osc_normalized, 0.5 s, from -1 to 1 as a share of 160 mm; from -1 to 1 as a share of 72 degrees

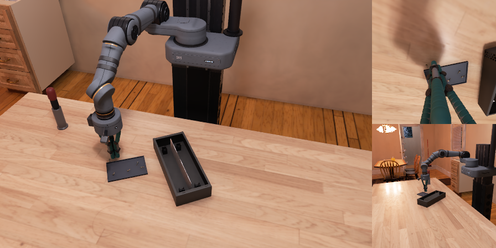R 555 -174 26, 0 0 -100, -88 47 0, 5. Base. Camera 1294 323 886, -74 -21 -64, -27 96 -1

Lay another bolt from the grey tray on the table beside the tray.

[-0.002, -0.007, -0.073, -0.003, 0.000, -0.017, 1.00, 0.000, 0.000, 0.000]
